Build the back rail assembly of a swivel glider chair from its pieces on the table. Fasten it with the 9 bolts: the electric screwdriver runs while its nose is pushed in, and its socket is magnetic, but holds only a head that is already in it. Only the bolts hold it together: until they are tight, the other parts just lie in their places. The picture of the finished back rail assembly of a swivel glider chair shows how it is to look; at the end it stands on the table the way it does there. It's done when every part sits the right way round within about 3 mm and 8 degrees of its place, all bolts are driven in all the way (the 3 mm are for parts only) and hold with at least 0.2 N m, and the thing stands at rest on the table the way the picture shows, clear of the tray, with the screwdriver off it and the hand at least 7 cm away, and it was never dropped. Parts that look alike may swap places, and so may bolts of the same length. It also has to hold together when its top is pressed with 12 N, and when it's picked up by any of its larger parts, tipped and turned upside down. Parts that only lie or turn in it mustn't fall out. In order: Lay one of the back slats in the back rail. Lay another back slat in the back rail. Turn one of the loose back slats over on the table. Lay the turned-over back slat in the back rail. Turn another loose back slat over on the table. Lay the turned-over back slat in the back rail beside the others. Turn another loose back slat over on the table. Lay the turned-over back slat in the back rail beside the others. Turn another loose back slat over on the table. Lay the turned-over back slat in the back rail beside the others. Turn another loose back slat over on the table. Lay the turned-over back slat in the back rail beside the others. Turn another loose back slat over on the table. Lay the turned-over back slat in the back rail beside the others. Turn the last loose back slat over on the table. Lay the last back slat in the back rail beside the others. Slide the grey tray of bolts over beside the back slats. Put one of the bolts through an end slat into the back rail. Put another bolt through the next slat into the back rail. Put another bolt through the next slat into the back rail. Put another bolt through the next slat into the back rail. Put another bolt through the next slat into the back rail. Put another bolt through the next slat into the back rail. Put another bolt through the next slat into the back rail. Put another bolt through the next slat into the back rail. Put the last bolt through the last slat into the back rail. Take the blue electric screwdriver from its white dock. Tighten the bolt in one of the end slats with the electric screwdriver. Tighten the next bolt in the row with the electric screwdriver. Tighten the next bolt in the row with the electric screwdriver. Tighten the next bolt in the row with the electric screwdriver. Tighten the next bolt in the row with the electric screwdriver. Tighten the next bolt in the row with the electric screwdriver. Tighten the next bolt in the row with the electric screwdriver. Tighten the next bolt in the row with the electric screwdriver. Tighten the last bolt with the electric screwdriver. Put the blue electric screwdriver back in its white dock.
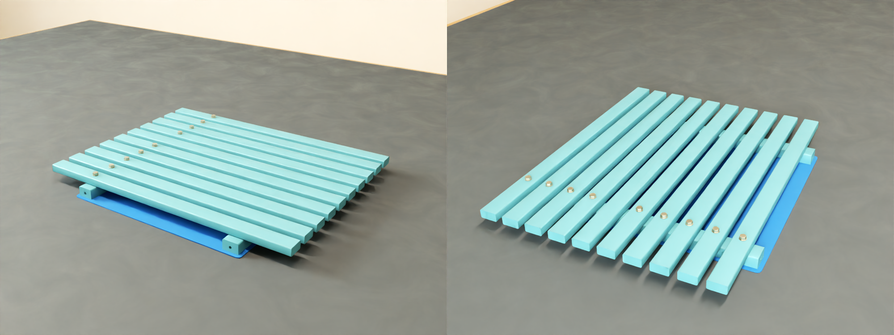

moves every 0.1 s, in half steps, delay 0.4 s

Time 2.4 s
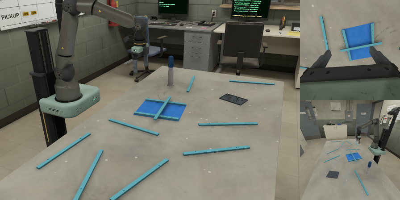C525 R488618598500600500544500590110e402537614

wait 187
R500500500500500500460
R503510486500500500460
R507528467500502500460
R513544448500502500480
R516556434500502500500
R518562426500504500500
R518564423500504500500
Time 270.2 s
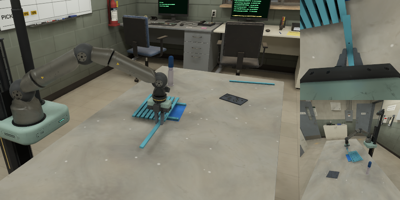C525 R512673544500600501592500460017e427582548

B500501500
B500508500
B500519500
B500531500
B500541500
B500550500
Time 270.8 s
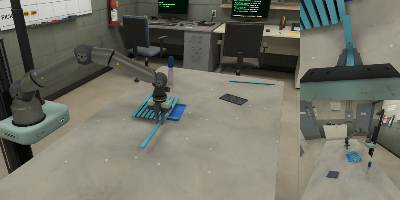C525 R512673544501600502592500460017e427582549

B500556500
B499561500
B499563500
B500563499
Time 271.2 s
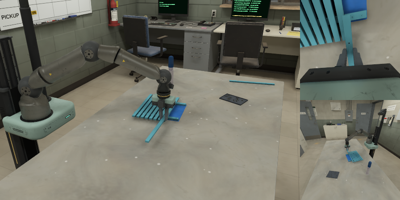C525 R519673557501600502592500460017e432582560

B500560499
B500555500
B500549500
B499541500
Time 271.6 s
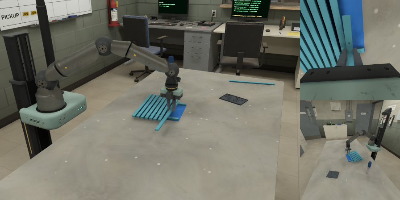C525 R531673583501600501592500460017e444582584

B499532500
B500521500
B500509500
hold
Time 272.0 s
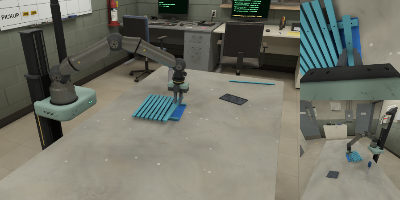C525 R541673604501600501592500460017e455582607

hold
hold
hold
hold
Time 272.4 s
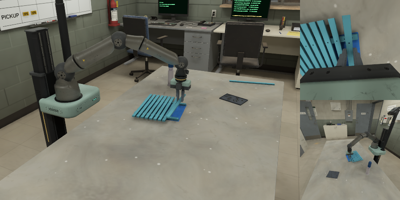C525 R544673611501600501592500460017e459582616

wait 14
R500502500
R499512503
R499524506
R499528506
R499526503
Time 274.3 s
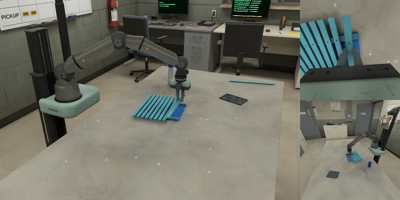C525 R544673611501600501592500460017e459582615

R499520503
R499512503
R500506500
hold
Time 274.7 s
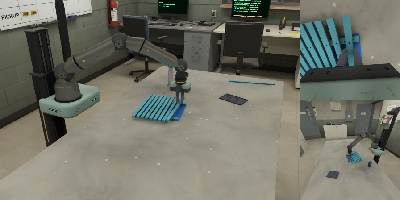C525 R544678612501600501592500460017e460584616

R500502500
hold
hold
hold
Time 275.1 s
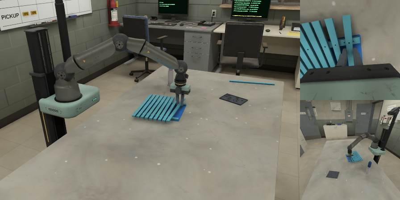C525 R544680612501600501592500460017e461585616

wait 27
R500502500500500500515
R500502500500500500508
hold
hold
R500496500
R500484500
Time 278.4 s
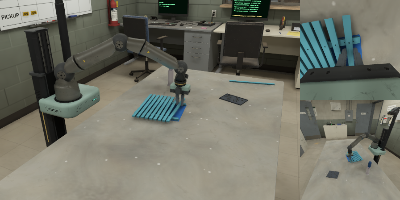C525 R544680612501600501592500461031e461585616

R497474499501500502500
R488480503505496511500
R483490507508492519540
R489496505504494514540
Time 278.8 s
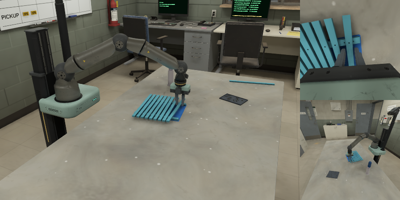C525 R544679612501600501592500460025e461585616

R496498501502500506537
hold
R498502501501498502500
R489502505503494512500
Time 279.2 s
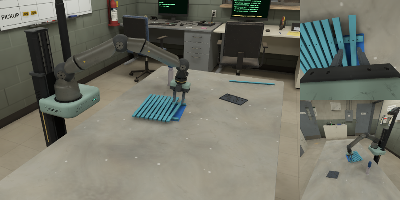C525 R542676613492600505593509464055e461586615

R480506506505494518500
R488512503503496512500
R496510501
R500508500
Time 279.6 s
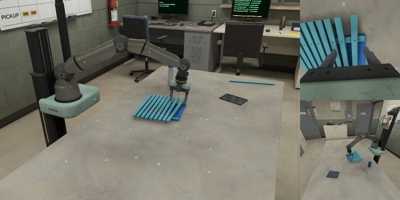C525 R541675613489599505593512465076e462587615

hold
hold
hold
hold
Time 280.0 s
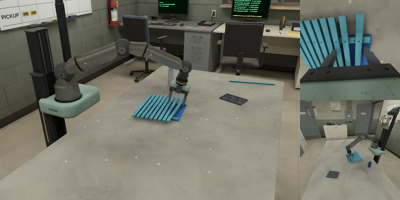C525 R538678613481598507592520468076e464592614

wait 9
R500500500501500502483
hold
R500502500500500500500
hold
hold
R500500500500500500492
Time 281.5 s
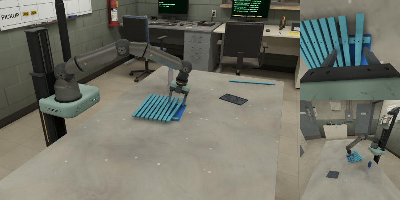C525 R538678613481598507592521468062e464593614

hold
R500500500500500500495
hold
R500500500500500500497
